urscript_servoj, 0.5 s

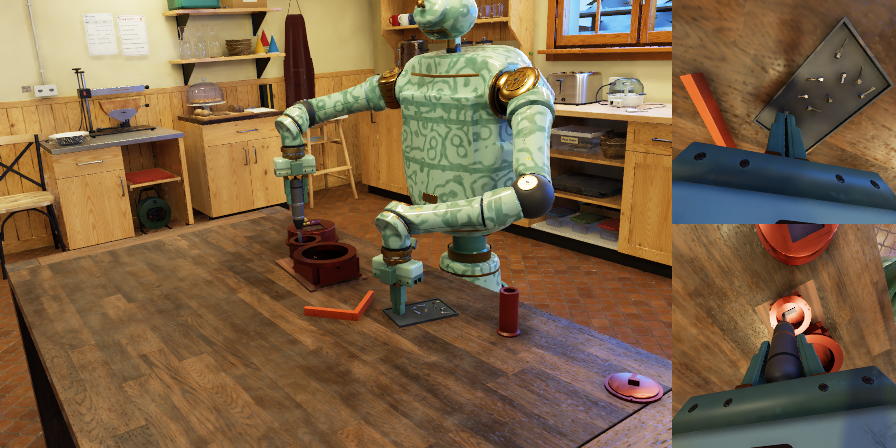R joints 73 55 -74 115 113 -112 24, 425 -252 192, 1 0 -100, -94 33 0, 36. L joints 50 39 -72 96 83 -97 97, 431 204 15, -1 0 -100, -24 97 0, 2. Torso joints 348. Base. Camera 1233 1223 615, -51 -81 -29, -83 55 -6
servoj([1.2746, 0.9658, -1.2965, 2.0152, 1.9715, -1.9541, 0.4203]) # right
rq_move(172) # right
servoj([0.8752, 0.6815, -1.2523, 1.6688, 1.4573, -1.6904, 1.6933]) # left
rq_move(251) # left
set_torso([0.348])
set_base([0.000, 0.000, 0.0000])

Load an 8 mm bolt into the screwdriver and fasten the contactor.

servoj([1.2707, 0.9626, -1.2984, 2.0086, 1.9685, -1.9519, 0.4179]) # right
rq_move(196) # right
rq_move(254) # left
set_base([0.000, 0.000, -0.0001])
